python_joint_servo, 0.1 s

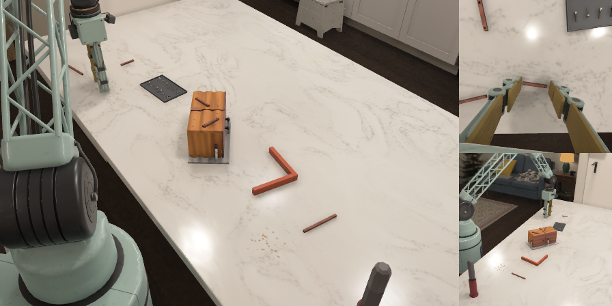R joints -25 45 97 0 38 -107, 768 346 28, 0 0 -100, -75 -66 0, 62. Torso joints 11. Base. Camera -384 -426 822, 73 20 -65, 26 -97 0
arm.servo_j([-0.433, 0.782, 1.695, -0.001, 0.669, -1.867])
arm.gripper.move(0.062)
torso.move(0.011)
base.move(0.000, 0.000, 0.000)

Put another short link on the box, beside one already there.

arm.servo_j([-0.434, 0.782, 1.703, -0.003, 0.652, -1.865])
arm.gripper.move(0.065)
